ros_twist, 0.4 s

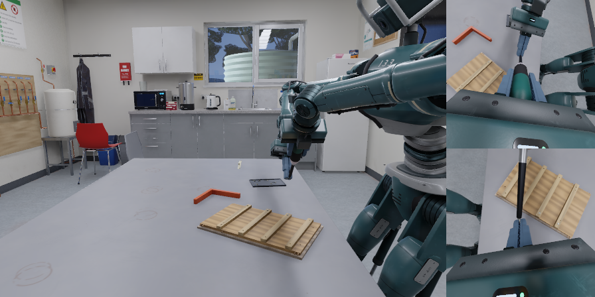R 377 -6 126, 4 60 -80, 96 20 20, 2. L 375 121 237, -1 -72 -70, -100 1 0, 30. Base. Camera 529 948 404, 7 -98 -19, -100 -7 -1

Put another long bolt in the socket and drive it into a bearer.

right_twist: {linear: {x: -0.010, y: -0.002, z: -0.001}, angular: {x: 0.01, y: 0.44, z: -0.44}}
right_gripper: {position: 0.000}
left_twist: {linear: {x: 0.000, y: -0.004, z: -0.001}, angular: {x: 0.00, y: 0.00, z: 0.00}}
left_gripper: {position: 0.000}
cmd_vel: {linear: {x: 0.000, y: 0.000}, angular: {z: 0.000}}
